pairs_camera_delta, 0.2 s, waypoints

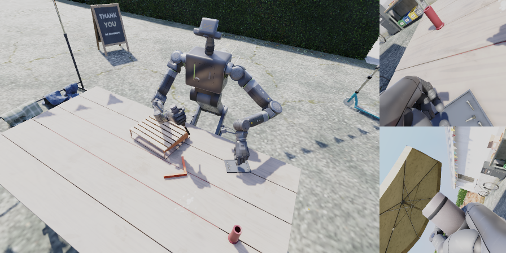R -10 -89 1060, 89 -39 -25, 1 55 -83, 0, tips 35 63 103, 19 35 72, 5 33 72, -9 29 68, -21 28 67. L 275 209 1167, -5 76 65, -6 -65 76, 5, tips 18 -33 106, 18 -61 108, 6 -43 74, -10 -40 66, -21 -39 60. Base. Camera 948, 5 -76 -65

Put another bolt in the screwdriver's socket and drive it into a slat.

R: position x=+0 y=-1 z=+0 rotation rx=-0.4 ry=-0.4 rz=+0.0 thumb thumb_x=-2 thumb_y=+4 thumb_z=-2 index index_x=+2 index_y=+11 index_z=-16 middle middle_x=+0 middle_y=+9 middle_z=-14 ring ring_x=-2 ring_y=+13 ring_z=-17 little little_x=+0 little_y=+11 little_z=-20 | L: position x=-6 y=+5 z=+6 grip=+1 thumb thumb_x=+0 thumb_y=+1 thumb_z=+1 index index_x=+0 index_y=+1 index_z=-1 middle middle_x=+0 middle_y=+0 middle_z=+0 ring ring_x=+0 ring_y=+0 ring_z=-1 little little_x=+0 little_y=+0 little_z=+0 | base forward=+0 left=+0 turn_left=+0.0
